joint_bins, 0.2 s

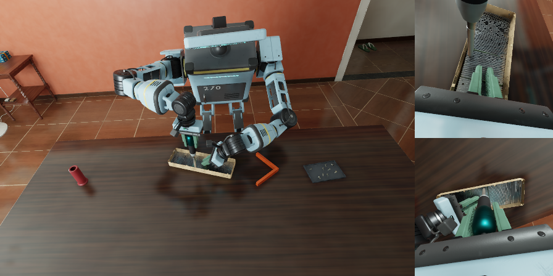R joints 142 32 -102 96 -74 87 78, 533 -147 174, 1 0 -100, -27 -96 0, 34. L joints 90 10 -62 79 -92 72 -51, 513 -101 28, -19 -68 -70, -96 27 0, 9. Torso joints 323. Base. Camera 1240 -22 887, -72 -5 -69, 0 100 -8

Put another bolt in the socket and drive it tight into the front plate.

128 128 128 128 128 128 128 46 128 128 128 128 128 128 128 23 128 128 128 128
